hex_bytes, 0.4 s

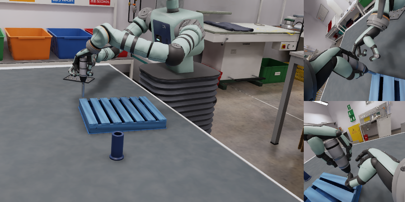R -269 429 1408, 35 41 -84, -92 0 -38, 28, tips 12 11 91, 13 68 91, 5 37 62. L -262 400 1386, -3 100 -1, 92 3 -38, 26, tips 13 -18 104, 20 -56 105, 6 -56 105. Base. Camera 567, 3 35 94, 100 -9 0

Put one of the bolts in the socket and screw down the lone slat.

8057FC961800800800A4E8008008008008008008008008007FE7FA82C800800800DD47F2800800800800800800800800800800800
